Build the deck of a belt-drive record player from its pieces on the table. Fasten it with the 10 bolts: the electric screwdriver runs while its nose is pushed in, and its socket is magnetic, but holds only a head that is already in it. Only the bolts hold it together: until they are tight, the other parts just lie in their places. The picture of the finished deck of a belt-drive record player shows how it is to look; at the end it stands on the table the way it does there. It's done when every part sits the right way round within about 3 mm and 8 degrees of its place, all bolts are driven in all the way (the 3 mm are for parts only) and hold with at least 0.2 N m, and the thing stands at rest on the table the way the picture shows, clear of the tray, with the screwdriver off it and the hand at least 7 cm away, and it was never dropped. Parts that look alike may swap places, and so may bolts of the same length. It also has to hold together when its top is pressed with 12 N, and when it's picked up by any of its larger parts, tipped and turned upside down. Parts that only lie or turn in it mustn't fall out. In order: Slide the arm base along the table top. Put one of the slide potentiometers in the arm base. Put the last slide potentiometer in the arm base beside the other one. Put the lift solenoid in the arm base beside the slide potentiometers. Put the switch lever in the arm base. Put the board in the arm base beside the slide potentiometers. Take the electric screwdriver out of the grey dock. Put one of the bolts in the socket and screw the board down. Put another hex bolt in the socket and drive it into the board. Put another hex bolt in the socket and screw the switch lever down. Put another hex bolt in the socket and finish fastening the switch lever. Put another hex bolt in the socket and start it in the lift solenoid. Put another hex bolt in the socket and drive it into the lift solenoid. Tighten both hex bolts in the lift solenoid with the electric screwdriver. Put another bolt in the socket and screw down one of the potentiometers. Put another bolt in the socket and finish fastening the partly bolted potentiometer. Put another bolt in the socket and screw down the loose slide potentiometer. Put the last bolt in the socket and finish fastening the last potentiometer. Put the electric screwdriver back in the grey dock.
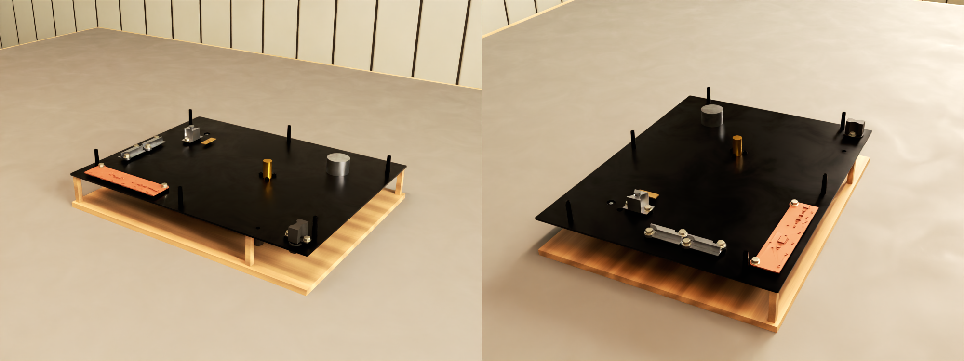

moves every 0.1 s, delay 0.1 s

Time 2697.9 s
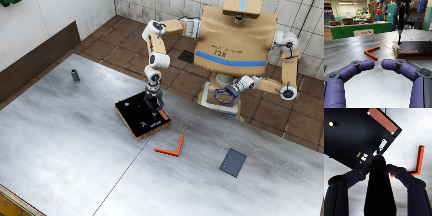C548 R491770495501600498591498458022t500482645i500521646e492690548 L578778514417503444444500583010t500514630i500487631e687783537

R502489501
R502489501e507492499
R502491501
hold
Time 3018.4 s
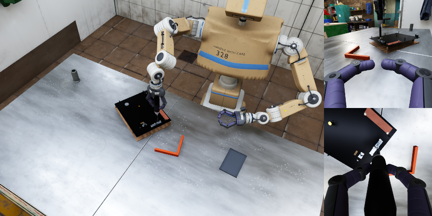C548 R495767494501600498592498460022t500482645i500521646e506686548 L577788488400503501501500600009t500513630i500487631e698764503

R500507504
R501506502e500511494
R501503502
hold
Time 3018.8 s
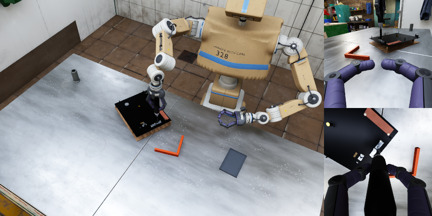C548 R495770494502600498592498460022t500482645i500521646e504688548 L577788488400503501501500600009t500513630i500487631e698765503

hold
hold
hold
R501498501
hold
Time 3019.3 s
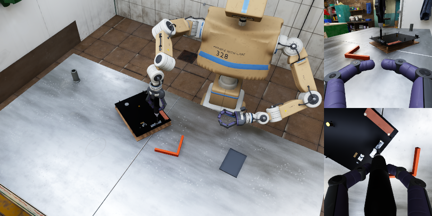C548 R494770494502600498592498460022t500482645i500521646e504688548 L577788488400503501501500600009t500513630i500487631e698765503

hold
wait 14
R501498503
R501499503
R500500503
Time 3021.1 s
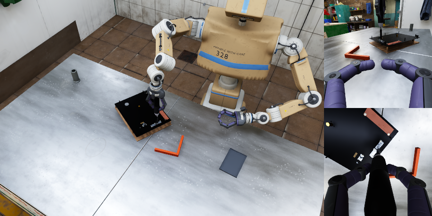C548 R495770494502600498592498460022t500482645i500521646e504688548 L577788488400503501501500600009t500513630i500487631e698765503

R500501502
R501501502
R501498502
hold
